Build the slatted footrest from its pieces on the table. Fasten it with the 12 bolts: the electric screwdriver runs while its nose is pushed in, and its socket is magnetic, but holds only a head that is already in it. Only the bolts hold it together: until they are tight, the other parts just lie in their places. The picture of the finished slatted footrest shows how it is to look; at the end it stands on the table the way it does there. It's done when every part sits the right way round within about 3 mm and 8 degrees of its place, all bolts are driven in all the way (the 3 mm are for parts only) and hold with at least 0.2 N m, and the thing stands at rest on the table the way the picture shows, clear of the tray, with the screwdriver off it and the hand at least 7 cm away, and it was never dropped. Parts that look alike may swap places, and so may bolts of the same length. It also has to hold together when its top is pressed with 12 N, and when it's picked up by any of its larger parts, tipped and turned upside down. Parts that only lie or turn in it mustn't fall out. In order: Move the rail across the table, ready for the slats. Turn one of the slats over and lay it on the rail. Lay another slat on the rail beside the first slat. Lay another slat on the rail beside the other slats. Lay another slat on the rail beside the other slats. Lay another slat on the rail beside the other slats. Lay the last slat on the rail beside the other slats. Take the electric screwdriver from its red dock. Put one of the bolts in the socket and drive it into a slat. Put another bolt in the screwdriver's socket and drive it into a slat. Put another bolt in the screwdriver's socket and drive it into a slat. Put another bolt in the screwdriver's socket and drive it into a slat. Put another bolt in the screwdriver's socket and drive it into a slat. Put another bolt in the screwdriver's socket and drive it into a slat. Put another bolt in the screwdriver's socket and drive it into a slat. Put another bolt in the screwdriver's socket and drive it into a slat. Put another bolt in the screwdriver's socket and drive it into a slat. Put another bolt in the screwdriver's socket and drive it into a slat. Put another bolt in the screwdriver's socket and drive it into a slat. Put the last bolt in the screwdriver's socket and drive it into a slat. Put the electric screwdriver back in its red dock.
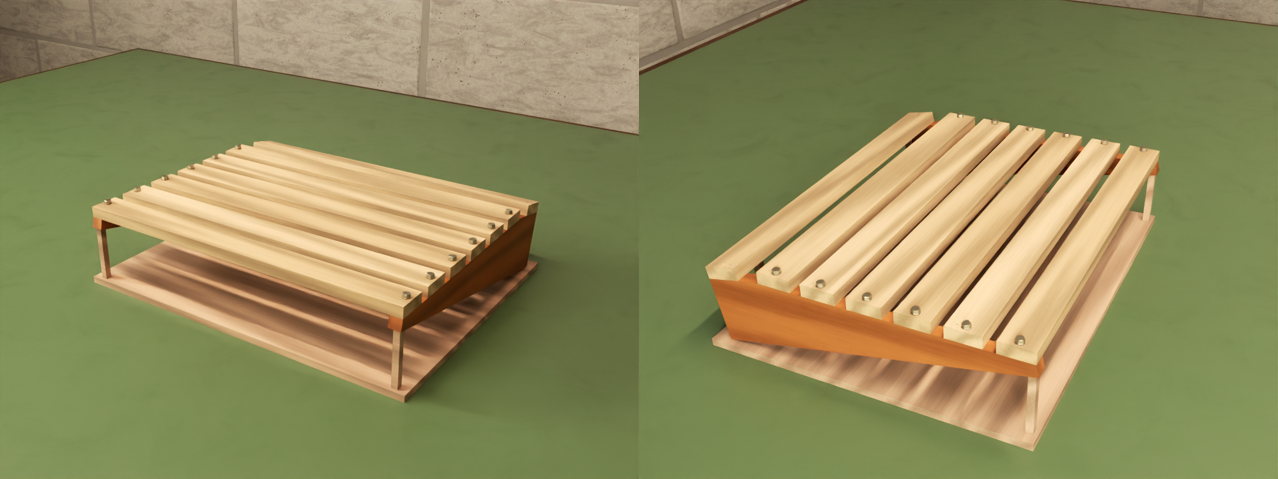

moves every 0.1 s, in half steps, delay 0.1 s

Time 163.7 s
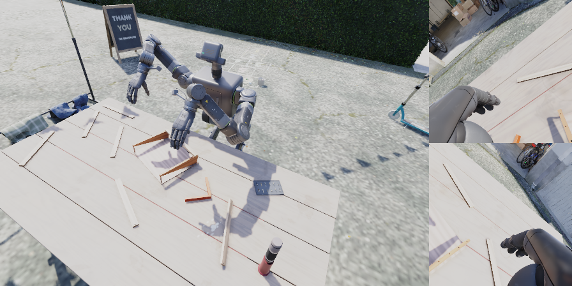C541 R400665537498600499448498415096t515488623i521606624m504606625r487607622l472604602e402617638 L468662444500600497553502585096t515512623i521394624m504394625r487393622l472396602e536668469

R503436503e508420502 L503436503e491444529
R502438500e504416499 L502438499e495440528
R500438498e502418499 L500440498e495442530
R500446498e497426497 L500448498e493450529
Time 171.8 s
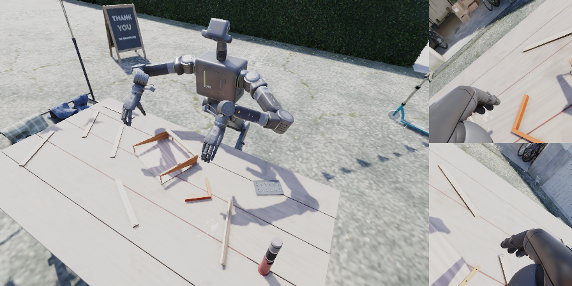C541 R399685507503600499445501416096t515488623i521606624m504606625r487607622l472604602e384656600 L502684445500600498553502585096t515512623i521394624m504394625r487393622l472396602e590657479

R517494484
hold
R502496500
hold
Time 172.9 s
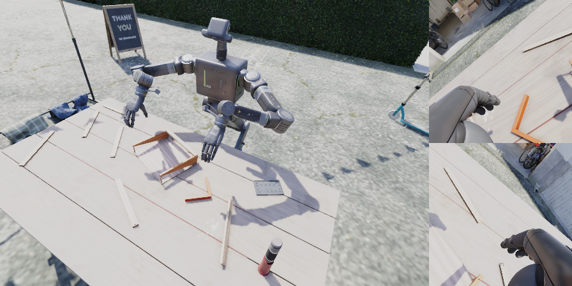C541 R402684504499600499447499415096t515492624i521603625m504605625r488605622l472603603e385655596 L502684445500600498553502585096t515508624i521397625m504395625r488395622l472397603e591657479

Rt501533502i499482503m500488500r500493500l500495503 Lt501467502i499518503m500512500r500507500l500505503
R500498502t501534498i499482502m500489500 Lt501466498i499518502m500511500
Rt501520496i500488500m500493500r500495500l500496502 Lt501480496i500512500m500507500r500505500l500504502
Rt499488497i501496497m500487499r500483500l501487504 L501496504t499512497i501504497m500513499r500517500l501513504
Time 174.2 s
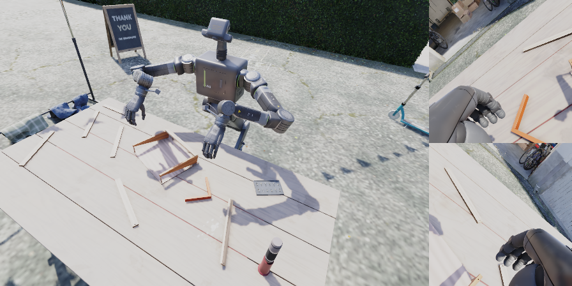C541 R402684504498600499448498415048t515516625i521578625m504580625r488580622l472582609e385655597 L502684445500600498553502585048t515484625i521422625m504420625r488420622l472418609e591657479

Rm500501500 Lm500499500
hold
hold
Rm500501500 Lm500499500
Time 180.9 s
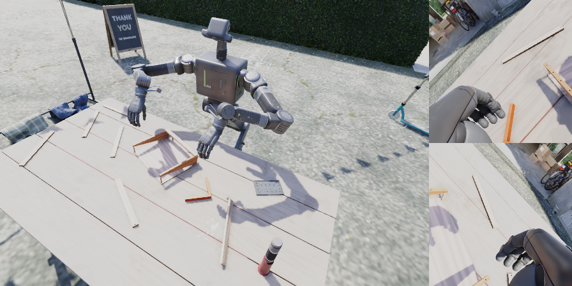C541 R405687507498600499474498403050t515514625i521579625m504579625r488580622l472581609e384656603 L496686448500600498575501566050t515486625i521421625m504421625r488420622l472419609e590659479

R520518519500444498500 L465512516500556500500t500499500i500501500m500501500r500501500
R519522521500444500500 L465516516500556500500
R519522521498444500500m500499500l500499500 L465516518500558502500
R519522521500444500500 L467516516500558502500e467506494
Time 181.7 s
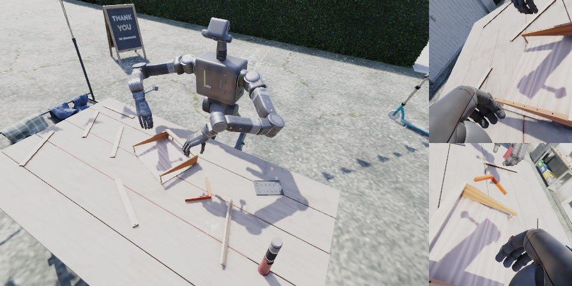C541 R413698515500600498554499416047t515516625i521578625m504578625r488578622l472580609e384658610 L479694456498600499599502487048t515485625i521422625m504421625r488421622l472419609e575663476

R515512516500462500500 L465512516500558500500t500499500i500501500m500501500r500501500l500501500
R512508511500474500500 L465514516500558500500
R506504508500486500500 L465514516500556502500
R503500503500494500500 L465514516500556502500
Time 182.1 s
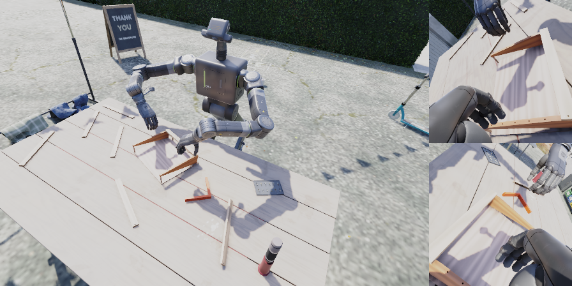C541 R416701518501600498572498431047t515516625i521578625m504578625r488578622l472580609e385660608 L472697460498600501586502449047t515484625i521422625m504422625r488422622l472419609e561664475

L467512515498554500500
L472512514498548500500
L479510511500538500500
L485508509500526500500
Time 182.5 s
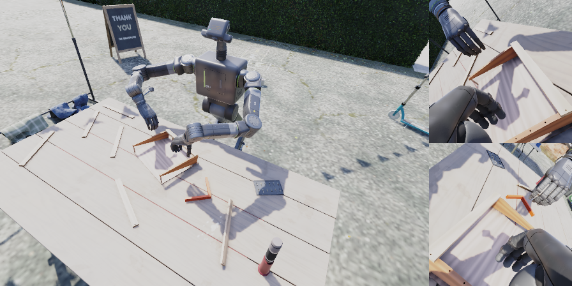C541 R416701518501600498573498432047t515516625i521578625m504578625r488578622l472580609e385660608 L466700463498600501563502422047t515484625i521422625m504422625r488422622l472420609e547663476

L495502505500516500500
L500500502
hold
hold
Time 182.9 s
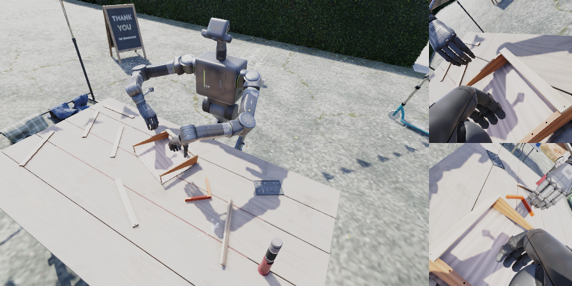C541 R416701518501600498573498432047t515516625i521578625m504578625r488578622l472580609e385660608 L464701464498600501555502417047t515484625i521422625m504422625r488422622l472420609e543663477

hold
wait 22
R501500502
R501508502 L503508503
R501522502 L505522505
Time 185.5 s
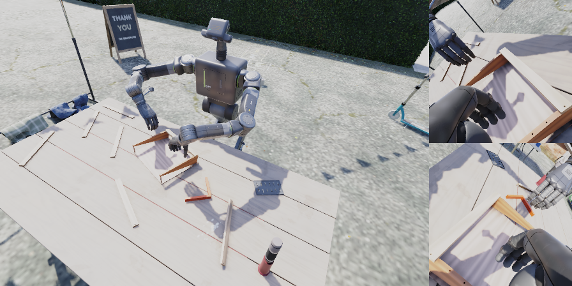C541 R416701518501600498573498432047t515516625i521578625m504578625r488578622l472580609e385660608 L464701464498600501555502417047t515484625i521422625m504422625r488422622l472420609e543663477

R499544504 L502544507e505516503
R499562504 L500560506
R499574506 L500572506
R499576506 L502572507
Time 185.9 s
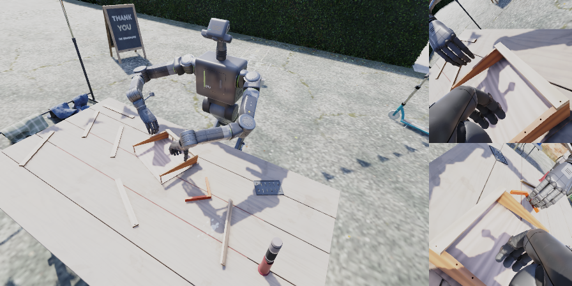C541 R415711519501600499573498432047t515516625i521578625m504578625r488578622l472580609e385663609 L464711465499600501555502417047t515484625i521422625m504422625r488422622l472420609e544666477

R500564506 L503562505
R503546505e504510501 L503544505
R504528501 L501528502
R502516500 L502516500
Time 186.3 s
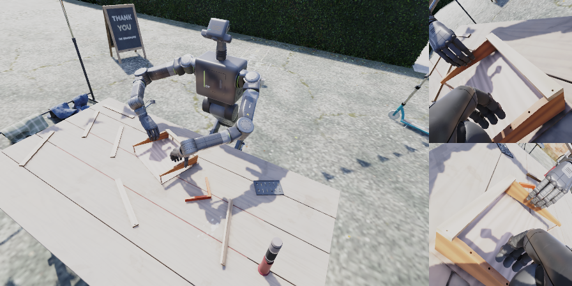C541 R415723520501600499573498432047t515516625i521578625m504578625r488578622l472580609e387667610 L464722466498600501555502417047t515484625i521422625m504422625r488422622l472420609e544671480

L502508500
hold
hold
Rt500502500i500498500m500498500r500497500l500498500 Lt500498500i500502500m500502500r500502500l500502500
Rt500505500i500495500m500495500r500495500l500495500 Lt500495500i500505500m500505500r500505500l500505500
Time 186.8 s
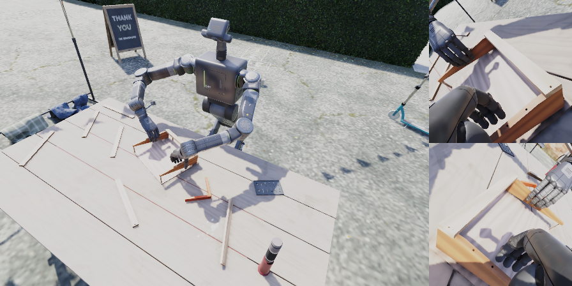C541 R415724519501600498573498432047t515516625i521578625m504578625r488578622l472580609e387667610 L464724466498600501555502417047t515484625i521422625m504422625r488422622l472420609e543672480

Ri500495500r500495500l500495500 Li500505500r500505500l500505500
Rt500505500i500495500m500495500r500495500l500495500 Lt500495500i500505500m500505500r500505500l501505500
Rt500505500i500495500m500495500r500494500l501495500 Lt500495500i500505500m500505500r500505500l501505500
Rt500505500i500495500m500495500r500494500l501495500 Lt500495500i500505500m500505500r500505500l500505500
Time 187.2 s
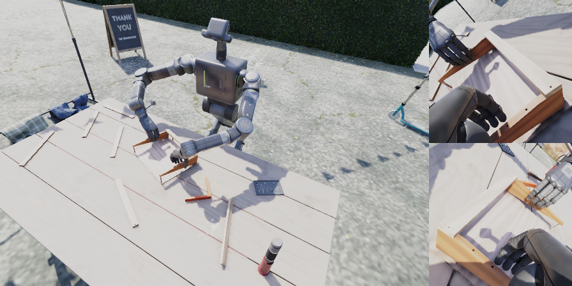C541 R415724519501600498573498432036t515521625i521572625m504572625r488572622l472574609e387667610 L464724466498600501555502417036t516479625i521428625m504428625r488428622l472426609e543672480

Rt500505500i500495500m500495500r500494500l500495500 Lt499495500i500505500m500505500r500505500l500505500
Rt500505500i500495500m500495500r500494500l500495500 Lt499495500i500505500m500505500r500505500l500505500
Rt500505500i500495500m500495500r500494500l500495500 Lt500495500i500505500m500505500r500505500l500505500
Rt499505500i500495500m500495500r500494500l500495500 Lt500495500i500505500m500505500r500505500l500505500
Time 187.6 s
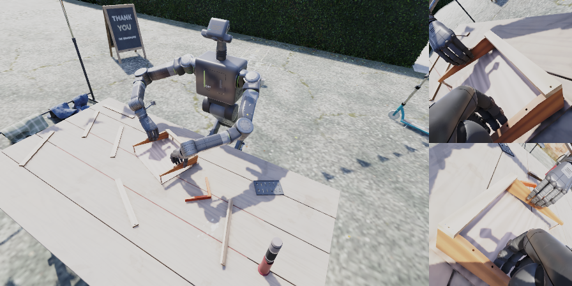C541 R415724519501600498573498432024t516527625i521565625m504566625r488564622l472568609e387667610 L464724466498600501555502417023t515473625i521435625m504434625r488434622l472432609e543672480

Rt499505500i500495500m500495500r500494500l500495500 Lt500495500i500505500m500505500r500505500l500505500
Rt500506500i500495500m500495500r500494500l500495500 Lt500494500i500505500m500505500r500505500l500505500
Rt500506500i500494500m500495500r500494500l500495500 Lt500494500i500506500m500505500r500505500l500505500
Rt500506500i500499500m500495500r500494500l500495500 Lt500494500i500501500m500505500r500506500l500505500
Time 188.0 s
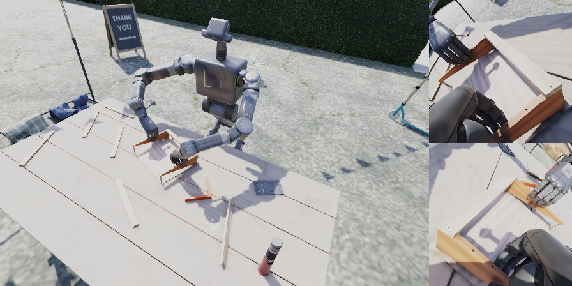C541 R415724519501600498573498432010t515534625i521560626m504559625r488557622l472561609e387667610 L464724466498600501555502417010t515466625i521440626m504441625r488441622l472439609e543672480

Rt500506500m500499500r500499499l500495500 Lt500494500m500500499r500506500l500505500
Rt500502499i500496499m500499499r500498499l500494500 Lt500498499i500502499m500501499r500506500l500506500
R501500502t501516494i499488496m500496498r500496498 Lt501485494i499512496m500505498r500503499
Rt504530485i499480492m500490495r501495498 Lt503471485i499520492m500510496r501506497
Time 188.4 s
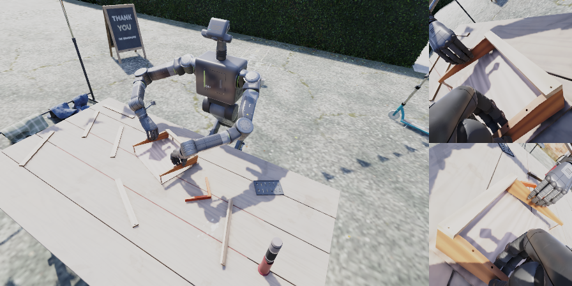C541 R415724519501600498573498432008t515537625i521560626m504559626r487556622l472555609e387667610 L464724466498600501555502417008t515463625i521440626m504441625r487444623l472445609e543672480

Rt506540476i499474488m501487494r501493497 Lt506460476i499526488m501513494r501509496
Rt506539477r501493497 Lr501508497
Lt505462478
Rt505538478
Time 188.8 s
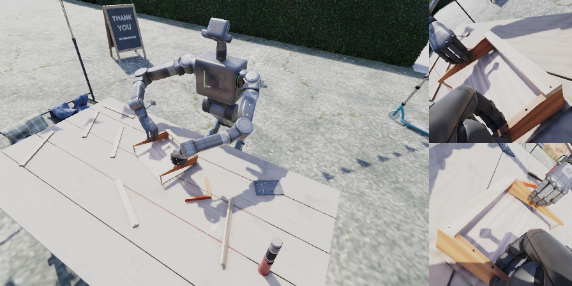C541 R415725519501600498574498432004t515539624i519559626m505557625r487555622l472554609e387668610 L464724466498600501555502416004t515461624i519442625m505443625r487445622l472446609e543672480

Lr501508496
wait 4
R502496500 L504496501
R502494500 L504494501
R502490500 L504490499
R501486502 L502484499
R503480503 L506480501
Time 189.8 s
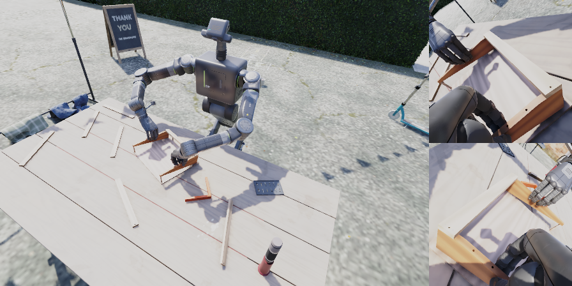C541 R415724519501600498574498432004t515539624i519559626m505557625r487555622l472554609e387667610 L464723466498600501555502416004t515461624i519442625m505443625r487445622l472446609e543672480

R507478504500500500500 L513478505498496500500
R514478501500496500500 L527480509498494500500
R523482500500492500500t505538478r501492497 L542484515500490502500t505462478
R529488499500488502500i500474488m500487494 L556490522500486502500
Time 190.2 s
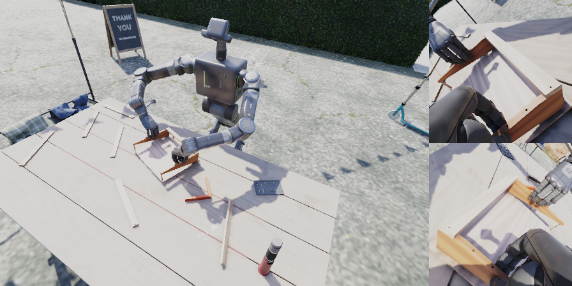C541 R417721520501600498575498434004t515539624i519559626m505557625r487555622l472554609e386667609 L467720467499600501556501417004t515461624i519441625m505443625r487445622l472446609e550673479

R537492499500484502500 L567492529500482500500e596510497
R542494498500482502500i500475488 L574494533500480500500
R542496498500482500500t504538478m500488494 L576494534502480500500
R542496498502482500500 L574496533502480500500t504462478r502509496
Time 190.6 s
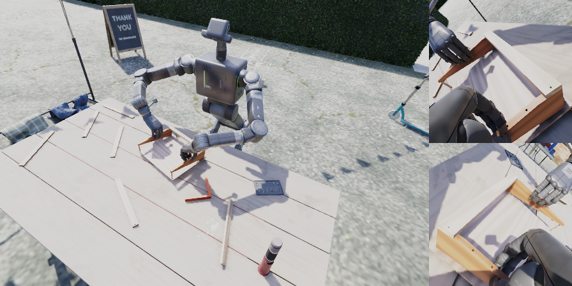C541 R424720519501600498582498443004t516539624i521559626m504557625r487555622l472554609e387668605 L480719473498600500565501424004t515461624i519442625m505443625r487445622l472446609e570675479

R542496498502482500500 L574498535500480500500
R542498496500482500500 L572500534500480500500
R538498497500484500500 L566498531500482500500
R531498500500488500500t504538478 L553498526502486499500
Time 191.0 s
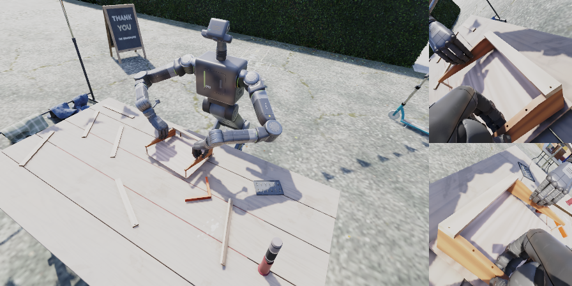C541 R432720518501600499589498454004t515539624i520559626m503557625r487555622l472554609e388670600 L493720479498600500574502433004t515461624i519442625m505443625r487445622l472446609e587675483

R521496499500492500500 L538496520500490498500t504463479
R510496500 L522496512500492500500
L511496507500496500500
R500496502500500502500
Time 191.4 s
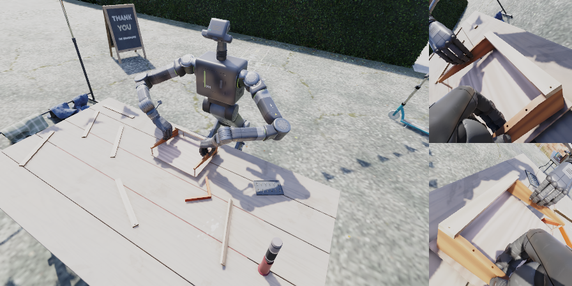C541 R436720518502600499591498458004t515539624i520559626m503557625r487555622l472554609e389671598 L500719482498600500578502438004t515461624i519442625m505443625r487444622l472446609e593674485

hold
R500496502
Rt503537478
R500498502 L502498500
R498500501 L502502500
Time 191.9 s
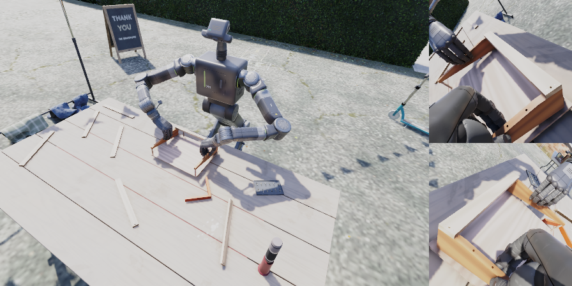C541 R437720518501600499591499459004t515539624i520559626m503557625r487555622l472554609e389671598 L500719482498600501578502438004t515461624i519442625m505443625r488445622l472446609e593674485

R498502501r502492496 L502506500
R498506501t503537479 L502508499
R498510501500502500500 L500510498
R498510501r501493497 L500510498
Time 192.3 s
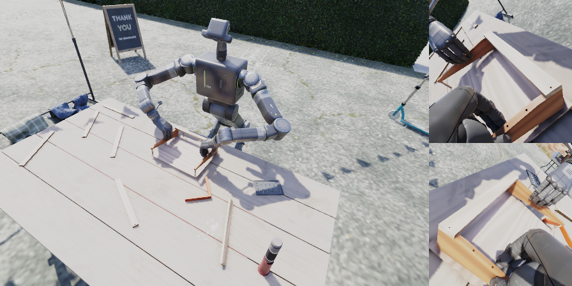C541 R436721518501600499591498459004t515539624i520559626m503557625r487555622l472554609e389671598 L500721482498600501578502438004t515461624i519442625m505443625r488445622l472446609e593674486

R498510501 L502510500i500524489
R498508501 L502508500
R498506501 L502506500
R498502501 L504502501i498523490
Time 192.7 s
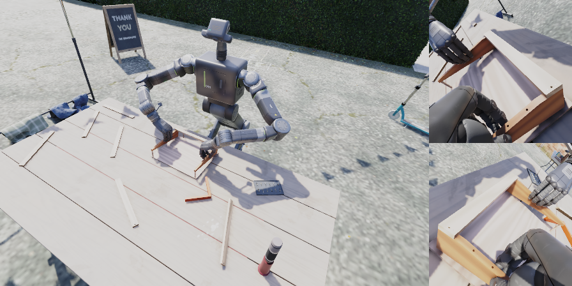C541 R436724518501600499591498459004t515539624i520559626m503557625r487555622l472554609e389673598 L499724482498600500578502438004t516461624i522442626m505443625r488445622l472446609e593675486

L503500503
R498500501 Lr501509495
Li501525489
L502498500i501525488
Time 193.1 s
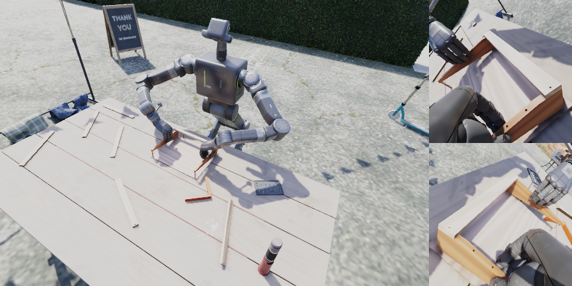C541 R436724518501600499591498459004t515539624i520558626m503557625r487555622l472554609e389673598 L499724482498600500578502438004t515461624i518442626m505443625r487445622l472446609e593675486

hold
Li500524489r501508496
Lt503463479i498523490
Lm499511495
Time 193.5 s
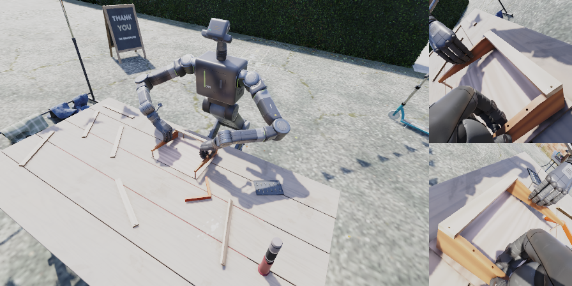C541 R436724518501600499591498459004t515539624i520558626m503557625r487555622l472554609e389673598 L499724482498600501578502438004t515461624i520442626m505443625r487445621l472446609e593675486

Rt501529486i500481492m501491495r501494498 Lt502471486i500518493m500509496r501506497
Rt500510497i500493498m500497499r500498499 L502500500t501490497i501506498m500503499r501502499
Rt500499500i500501500m500501500r500501500l500501500 Lt501500500i501500500m501500500r501500500
Rt500499500i499501500m500501500r500501500l500502500 Lt500501500i499499500m501499500r500499500l500498500
Rt500498500i500502500m500502500r500502500l500503500 Lt500501500i500499500m501498500r500498500l500497500
Rt500498500i500502500m500502500r500502500l500503500 Lt500502499i500498499m500498499r499498500l500497500
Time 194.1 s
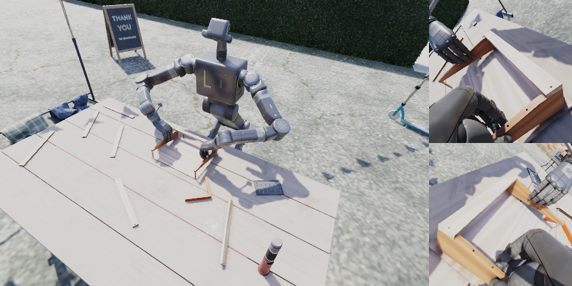C541 R436724518501600499591498458008t515537624i520561626m503559626r487557622l472555609e389673598 L499724482498600500578502438008t516463624i521439626m505441626r488443622l472446609e593675486

R500500502t500497499i500503499m500503499r500503499l500503500 Lt500503499i500497499m500497499r500497500l500497500
L501498502
Rt500497500m500502500r500503500l500503500 Lt500505500i500497500m500497500r500496500l500495500
Rt500492501i500506500m500507501r501509500l500508500 Lt500509501i500494500m500493501r500492500l500488500
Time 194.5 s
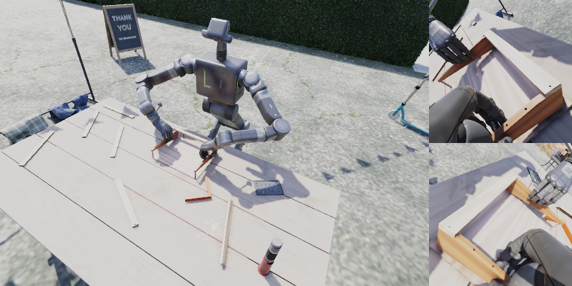C541 R436725518501600499591499458014t515534623i520564625m503562625r487560621l472558609e389673598 L500724482498600500578502438014t516466623i521436625m505438625r487440622l472442609e593675486

Rt500492501i501504500m501505501l500508500 Li500496500m499495501
Rm501504500l500509500 Lt499505501
Ri501500500
hold
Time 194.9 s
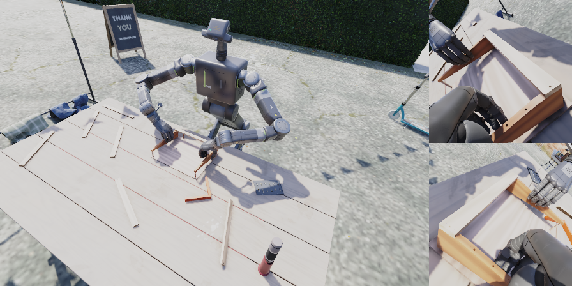C541 R436725518501600499591499458026t515527624i520568625m504567626r488568622l472567609e389673598 L500724482498600500578502438026t516474624i521432625m505433626r487432622l472431609e593675486

R501496502t500498500i500501500m500502500r500502500l500503500 L500496502t500502500i500499500m500498500r500498500l501498500
R501488502t500495500i500505500m500505500r500505500l500506500e496490499 L500488502t500505500i500496500m500495500r500495500l501495500
R501478502t500498500i500502500m500502500r500502500l500503500 L500478502t500502500i500498500m500498500r500498500l500498500
R502462500t500495500i500505500m500505500r500505500l500505500 L501460502t500505500i500495500m500495500r500495500l500495500e502480492
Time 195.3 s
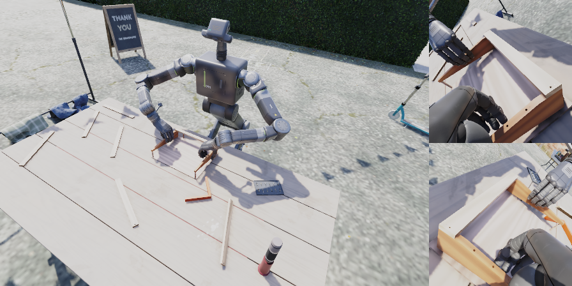C541 R436723518501600499591499458032t515524624i521570625m504571625r488571622l472573609e389671598 L500723482498600500578502438032t515477625i521430625m504430626r487429622l473427609e593675486

R502446500r500503500 L501446502l500496500
R500428500 L501430502
R500422500 L501422502
R500424502 L500422502
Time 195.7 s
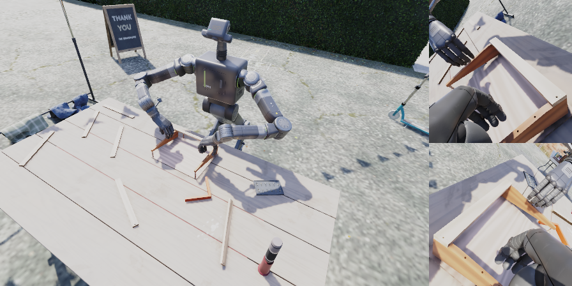C541 R436714518501600499591499458039t514520624i521574625m504574625r488575622l472576609e388668598 L500714482498600500578502438039t515480625i521426625m504426626r487426622l473424609e593671484

R501434502 L498432501
R501450502 L499452504
R502466500 L501468502
R501484502 L502484500
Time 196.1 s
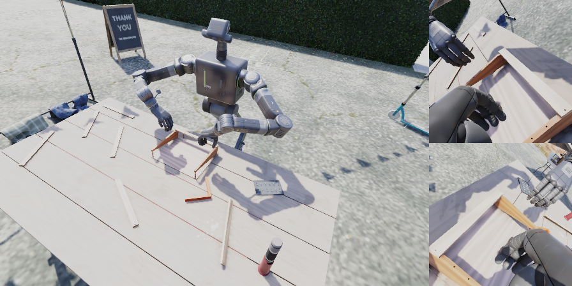C541 R436701518501600499591498458040t514520624i521574625m504574625r488575622l472576609e387664596 L499701482498600500578502438039t515480625i521426625m504426626r487425622l473423609e592667482

L502492500
hold
hold
hold
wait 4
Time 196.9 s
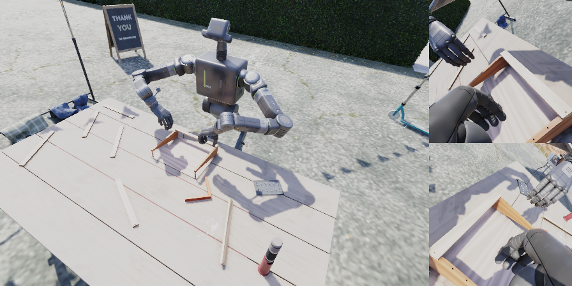C541 R436700518501600499591499458040t514520624i521574625m504574625r488575622l472576609e386663596 L500699482498600500578502438039t515480625i521426625m504426626r487425622l473423609e592666482

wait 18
Ri500501500
Rt500495501i499506501m500494497r500498499
Rt500484502i497517502m501481485r501483491l502491498
Rt501475500i496523500m502471466r501470474l506471487
Rt501474497i496523497m502476459r502470456l507464468
Ri497515497m502489466r500482456l504474456
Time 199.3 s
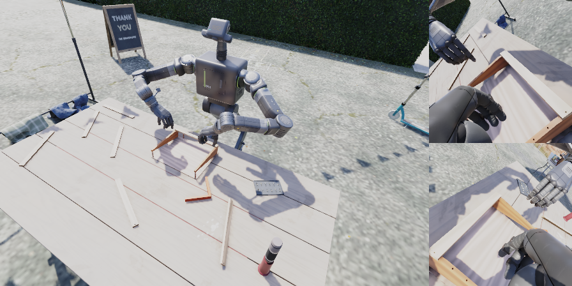C541 R436700518501600499591499458056t515501626i518594627m505549601r489551604l476556603e386663596 L500699482498600500578502438039t515480625i521426625m504426626r487425622l473423609e592666482

Rt500491498i498508498m501498482r500494474l501491465
Rm500500492r501499492l500499484
Rr501500498l501500497
Rm500500499r501500498l501500498
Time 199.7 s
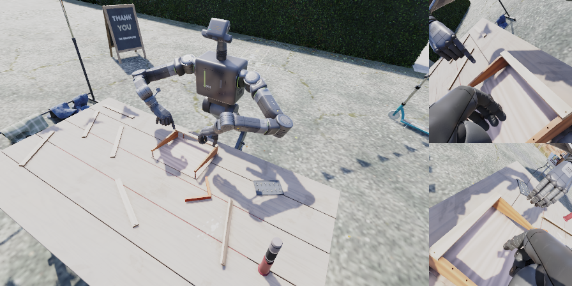C541 R436700518501600499591499458072t515488623i515605624m506544574r490539570l478539563e386663596 L500699482498600500578502438039t515480625i521426625m504426626r487425622l473423609e592666482

hold
Rt500506501i500499500r500501497l500500497
R496496501500506500500t500512501i500493501
R488498499500514500500t500515500i500489501l500500499
R474498496500526500500t500513496i500486498
